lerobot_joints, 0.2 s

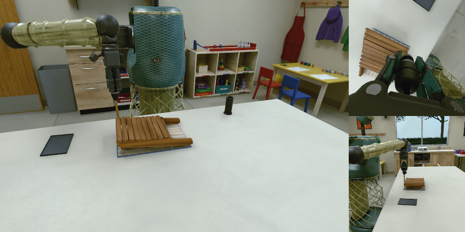R joints 95 54 95 126 98 96 -38, 583 -181 227, 0 0 -100, -94 -35 0, 35. Torso joints 582. Base. Camera 1463 4 517, -89 8 -45, 8 100 2
{"j1.pos": 95.2, "j2.pos": 54.3, "j3.pos": 95.4, "j4.pos": 125.8, "j5.pos": 98.1, "j6.pos": 96.2, "j7.pos": -38.3, "grip.pos": 31, "t1.pos": 582.3, "forward.pos": 0.0, "left.pos": 0.0, "turn_left.pos": 0.0}

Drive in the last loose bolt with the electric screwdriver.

{"j1.pos": 94.6, "j2.pos": 54.1, "j3.pos": 96.6, "j4.pos": 125.6, "j5.pos": 98.3, "j6.pos": 97.0, "j7.pos": -63.6, "grip.pos": 23, "t1.pos": 579.5, "forward.pos": 0.0, "left.pos": 0.0, "turn_left.pos": 0.0}
